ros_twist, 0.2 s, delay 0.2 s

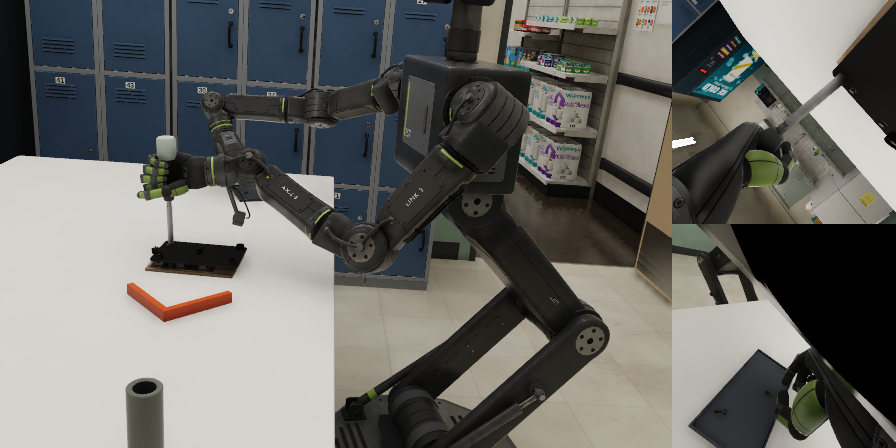R 415 -466 38, -17 -4 -98, -26 97 0, 0, tips 17 36 106, 19 58 108, 6 44 74, -10 40 66, -21 39 60. L 652 1 150, 86 51 -6, -50 86 12, 0, tips 35 -65 102, 20 -39 67, 5 -37 67, -9 -33 63, -22 -31 61. Base. Camera 553 1269 507, -22 -92 -31, -98 21 7

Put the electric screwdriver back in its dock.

right_twist: {linear: {x: 0.000, y: 0.000, z: 0.000}, angular: {x: 0.00, y: 0.00, z: 0.00}}
right_gripper: {position: 0.000}
right_thumb: {thumb_x: 0.000, thumb_y: 0.000, thumb_z: 0.000}
right_index: {index_x: 0.000, index_y: 0.000, index_z: 0.000}
right_middle: {middle_x: 0.000, middle_y: 0.000, middle_z: 0.000}
right_ring: {ring_x: 0.000, ring_y: 0.000, ring_z: 0.000}
right_little: {little_x: 0.000, little_y: 0.000, little_z: 0.000}
left_twist: {linear: {x: -0.002, y: -0.008, z: 0.001}, angular: {x: 0.00, y: 0.00, z: 0.00}}
left_gripper: {position: 0.000}
left_thumb: {thumb_x: 0.000, thumb_y: 0.000, thumb_z: 0.000}
left_index: {index_x: 0.000, index_y: 0.000, index_z: 0.000}
left_middle: {middle_x: 0.000, middle_y: 0.000, middle_z: 0.000}
left_ring: {ring_x: 0.000, ring_y: 0.000, ring_z: 0.000}
left_little: {little_x: 0.000, little_y: 0.000, little_z: 0.000}
cmd_vel: {linear: {x: 0.000, y: 0.000}, angular: {z: 0.00}}
